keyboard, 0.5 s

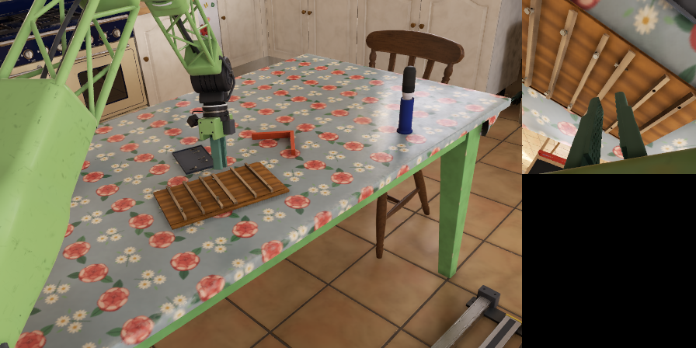R -148 583 1049, 0 96 -29, 32 27 91, 18. Base. Camera 633, -4 50 87, 100 7 0

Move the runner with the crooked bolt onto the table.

> d3 r2 s14 k5 e14 l14
